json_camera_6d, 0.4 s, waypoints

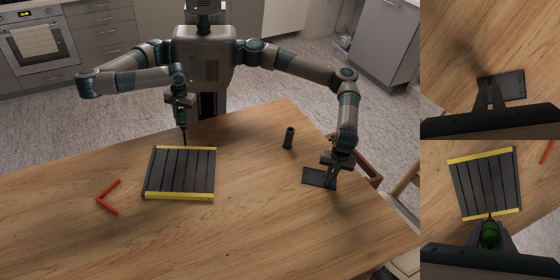R -120 -71 1371, 2 70 71, -93 -25 28, 37. L 513 180 1339, 2 70 71, -95 -22 24, 10. Base. Camera 1114, -2 -70 -71
{"right": {"position": [-0.120, -0.071, 1.371], "rotation": [-0.376, 0.664, -0.646, -0.926, -0.254, 0.278], "gripper": 0.037}, "left": {"position": [0.513, 0.180, 1.339], "rotation": [-0.325, 0.678, -0.660, -0.946, -0.221, 0.238], "gripper": 0.010}, "base": [0.000, 0.000, 0.000]}

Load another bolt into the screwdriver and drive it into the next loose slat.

{"right": {"position": [-0.120, -0.072, 1.370], "rotation": [-0.376, 0.665, -0.646, -0.926, -0.254, 0.277], "gripper": 0.027}, "left": {"position": [0.513, 0.183, 1.341], "rotation": [-0.326, 0.675, -0.662, -0.945, -0.219, 0.242], "gripper": 0.010}, "base": [0.000, 0.000, 0.000]}
